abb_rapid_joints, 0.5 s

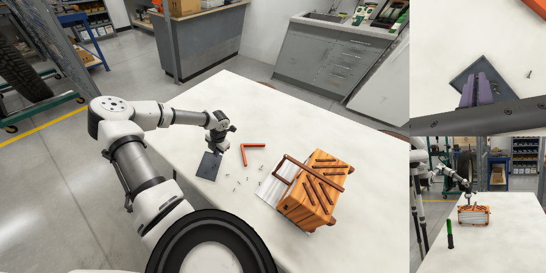R joints -50 102 115 112 88 62 -19, 691 -8 40, 0 -1 -100, -64 -77 0, 6. Torso joints 649. Base. Head 5 49. Camera 247 7 677, 65 6 -76, 9 -100 0
MoveAbsJ [-49.6,101.5,114.9,111.7,87.8,62.5,-19.0], vmax, fine, tool0;
g_MoveTo 6.0;
Set_torso [648.9];
Set_base [0.0,0.0,0.0];
Set_head [5.4,49.1];

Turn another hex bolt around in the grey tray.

MoveAbsJ [-51.1,100.7,114.8,112.0,89.1,62.8,-39.8], vmax, fine, tool0;
g_MoveTo 3.5;
Set_torso [653.9];
Set_base [-0.1,-0.1,0.0];
